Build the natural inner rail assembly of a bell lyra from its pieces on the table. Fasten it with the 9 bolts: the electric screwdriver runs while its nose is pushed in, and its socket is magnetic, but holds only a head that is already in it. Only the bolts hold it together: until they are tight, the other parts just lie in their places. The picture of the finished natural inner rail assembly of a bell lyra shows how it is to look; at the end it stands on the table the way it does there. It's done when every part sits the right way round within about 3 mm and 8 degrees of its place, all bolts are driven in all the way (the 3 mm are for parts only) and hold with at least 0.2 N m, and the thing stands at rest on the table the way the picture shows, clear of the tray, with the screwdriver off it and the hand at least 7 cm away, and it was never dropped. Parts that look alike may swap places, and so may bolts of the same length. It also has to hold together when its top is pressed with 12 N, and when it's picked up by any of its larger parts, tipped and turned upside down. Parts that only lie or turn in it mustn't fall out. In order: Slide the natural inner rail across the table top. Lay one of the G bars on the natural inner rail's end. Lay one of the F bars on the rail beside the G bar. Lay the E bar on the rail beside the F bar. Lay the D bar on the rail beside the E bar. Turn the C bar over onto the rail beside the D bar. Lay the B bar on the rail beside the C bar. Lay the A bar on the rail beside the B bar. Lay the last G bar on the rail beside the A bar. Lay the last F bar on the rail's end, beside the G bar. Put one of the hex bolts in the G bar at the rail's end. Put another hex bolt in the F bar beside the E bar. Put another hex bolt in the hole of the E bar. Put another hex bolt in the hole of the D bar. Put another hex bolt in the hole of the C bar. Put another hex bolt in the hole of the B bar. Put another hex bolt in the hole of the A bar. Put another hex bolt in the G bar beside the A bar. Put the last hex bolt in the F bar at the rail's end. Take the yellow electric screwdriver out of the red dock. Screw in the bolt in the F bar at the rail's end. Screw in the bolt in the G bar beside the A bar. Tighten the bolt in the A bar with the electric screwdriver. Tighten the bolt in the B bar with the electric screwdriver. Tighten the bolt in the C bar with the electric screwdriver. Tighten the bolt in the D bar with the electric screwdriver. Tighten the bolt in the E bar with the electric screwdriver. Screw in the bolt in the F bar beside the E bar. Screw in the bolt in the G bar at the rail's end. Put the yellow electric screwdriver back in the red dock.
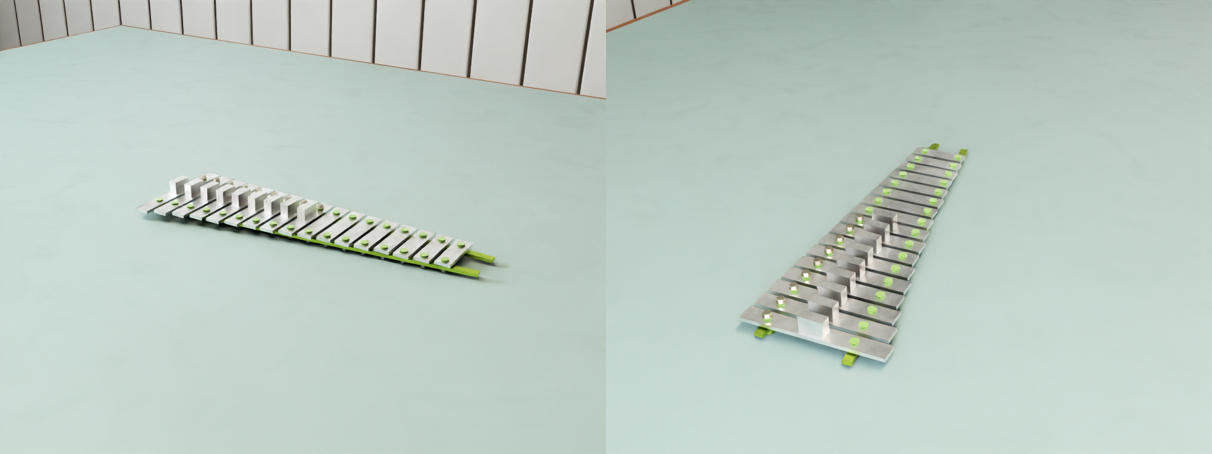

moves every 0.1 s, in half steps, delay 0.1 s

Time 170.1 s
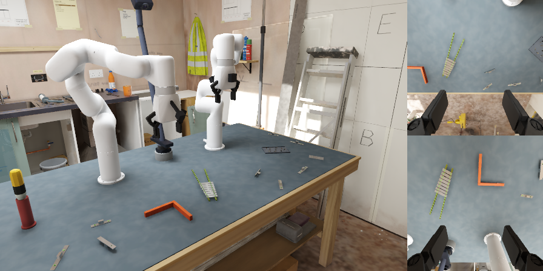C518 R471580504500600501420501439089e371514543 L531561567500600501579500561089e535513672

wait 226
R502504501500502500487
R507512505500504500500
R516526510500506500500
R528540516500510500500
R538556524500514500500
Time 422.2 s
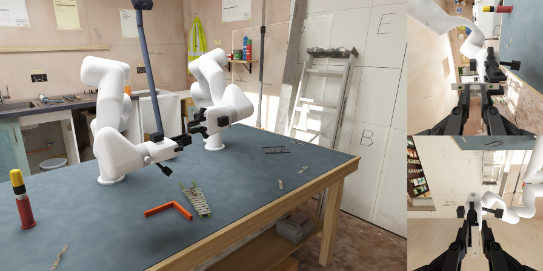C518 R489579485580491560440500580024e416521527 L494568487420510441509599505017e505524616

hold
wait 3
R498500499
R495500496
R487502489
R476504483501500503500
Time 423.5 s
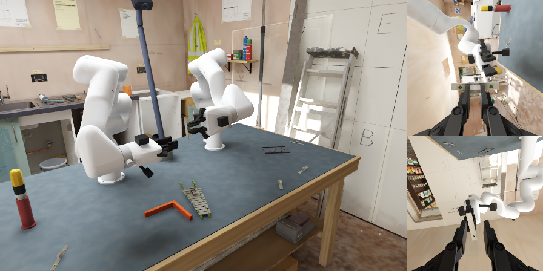C518 R472580480580502559443476578030e413520526 L493569488420512441514599502017e505523617

R418506509535504563500 L498524512481506465500e488498509
R417506513536508566500 L495534520472510454500
R418508511534512565500 L494542523469514444500
R418506511534516565500 L498542523467518439500e483496517
R419506513532520565500 L494540523467522439500
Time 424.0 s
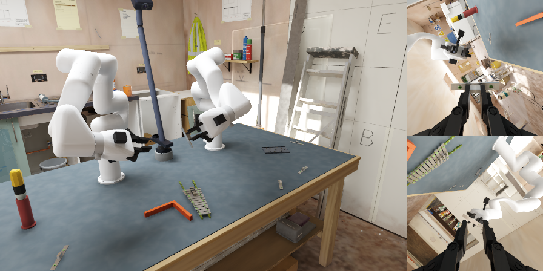C518 R449583483577529557481425564027e398513538 L493578493424532444554580473017e502522620

R415506512532524565500 L495546526467526439500
R416508510530528564500 L498544525468530440500e480500514
R416506508528532563500 L496542524470534441500
R418506505527534561500 L491546524472536443500
R429514498526538558500 L496546524473538446500e475504510
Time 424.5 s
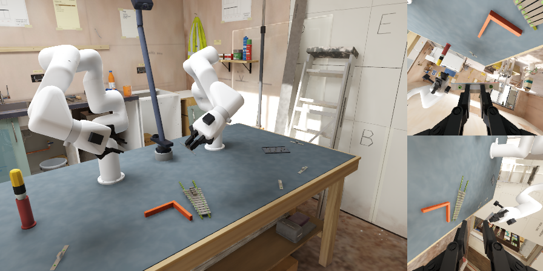C518 R425585486566557549545418535027e377511553 L491591500434557451571527435017e497522624

R433524487525542560500 L495546526473542444500
R445534470522544557500 L493542525476546447500
R457542453521548554500 L498542525478548448500
R465552437518550551500 L498544525480550448500e473512505
R471560426515552552500 L494546528483552452500
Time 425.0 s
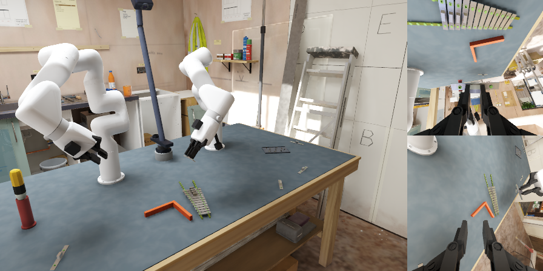C518 R410595476550578537586451487027e381511552 L490603507449577462536479409017e490524626

R475564421514556550500 L494546528486554455500
R476564419509558546500 L499542525486556455500e474514501
R475566417505562544500 L493544525490562456500
R477564417502562543500 L496542524493560459500
R477566417500566540500 L498542525495562460500
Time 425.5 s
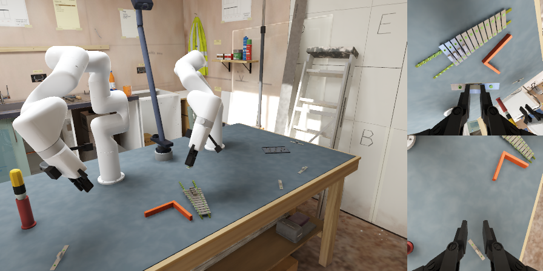C518 R402612454529593523576492436027e395513537 L490616514468591475471466411017e484527627

R477564415497568537500 L492546527499566461500e473520499
R475564417494568536500 L492546527502566465500
R477566415490568533500e567540443 L497544527503566467500
R479566427490560528500 L498542525506566470500
R481560440487550523500 L496544524509562474500e480522491
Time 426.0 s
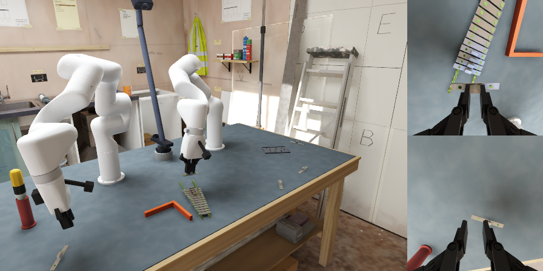C518 R396630432508599508524506403027e411522521 L488628522489599491415485449017e478532626

R486554455489538517500 L500544519509550480500
R494546468492526510500 L499544515507540486500
R498534482494514504500 L499536508505526491500
R498520493 L498530506504514495500
R501510498 L502520501
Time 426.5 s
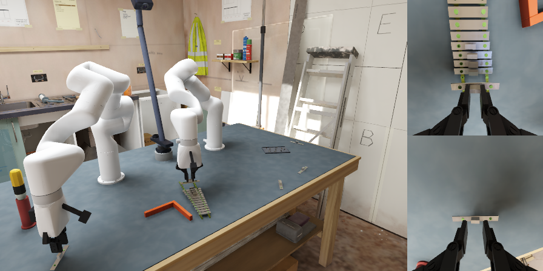C518 R393640424500600501502501400027e417529514 L488638525500600499402500479017e475537623

R502506501500500500500 L499516502
L500506500
R500500500
hold
hold
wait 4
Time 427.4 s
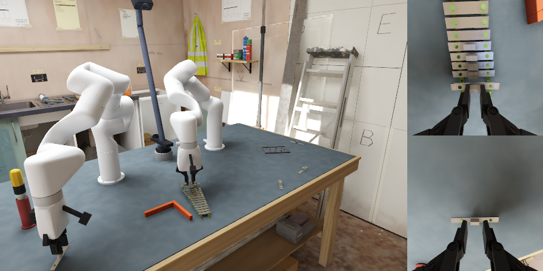C518 R394641424500600501502501400027e418529514 L488640525500600499402500480017e475538622

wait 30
L500502500
L500506500
L501512503
L501516503e492510497
L502518501
L498512499
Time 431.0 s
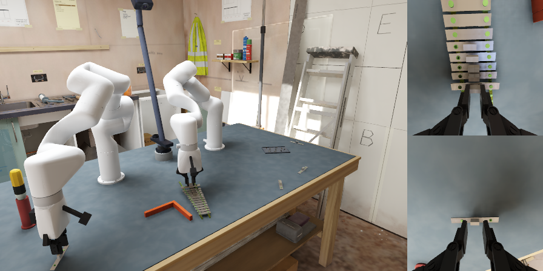C518 R394641424500600501502501400027e418529514 L488644526500600500402500480017e473539621

L501506498
hold
L499502502
hold
hold
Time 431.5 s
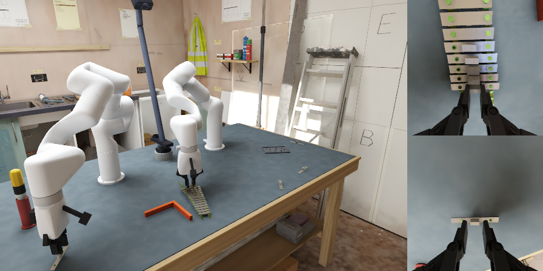C518 R394641424500600501502501400027e418529514 L488645526500600499402500480017e473540621

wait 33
L500502500
hold
hold
L500500500500500500514
L500500500500500500507
hold
hold
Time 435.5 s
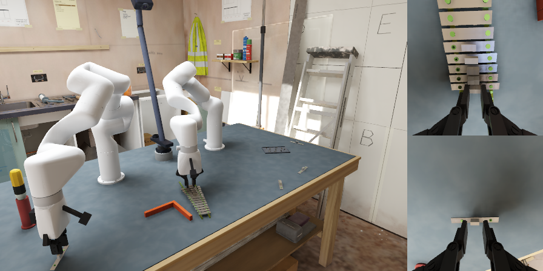C518 R394641424500600501502501400027e418529514 L488645526500600499402500480024e473540621

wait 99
L500498500
L500494500
L500486500
L502476501
L511470500500498500500
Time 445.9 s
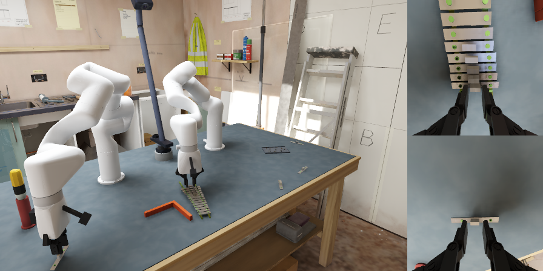C518 R394641424500600501502501400027e418529514 L488643526500600499402500480024e474538622

L522466499500492500503
L540470502500486500500
L559474502500480500500e510490501
L581484506502474501500
L590492504500470500500
